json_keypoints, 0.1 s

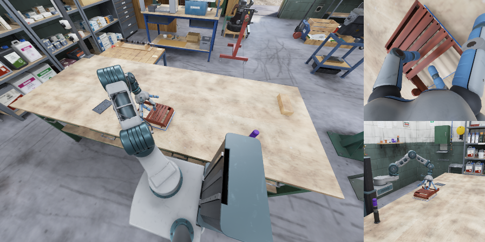R 343 -446 85, -44 4 -90, 89 -7 -44, 36, tips 0 -27 158, 124 0 138, 0 27 158, -124 0 138. Base. Head -75 54. Camera -41 92 779, 15 -57 -81, -97 -26 0
{"arm": {"points": [395.7, -450.5, 193.1, 318.0, -444.1, 97.7, 367.8, -447.9, 73.2], "thumb": [0.0, -27.4, 157.8], "index": [124.2, 0.0, 138.0], "middle": [0.0, 27.3, 157.5], "ring": [-123.7, 0.0, 138.5]}, "base": [0.0, 0.0, 0.000], "head": [-1.310, 0.942]}

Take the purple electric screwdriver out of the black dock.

{"arm": {"points": [393.8, -450.2, 196.9, 318.0, -444.1, 100.0, 368.3, -448.1, 76.4], "thumb": [0.0, -27.5, 157.8], "index": [124.1, 0.0, 138.2], "middle": [0.0, 27.2, 157.5], "ring": [-123.6, 0.0, 137.8]}, "base": [-0.3, 0.0, 0.001]}
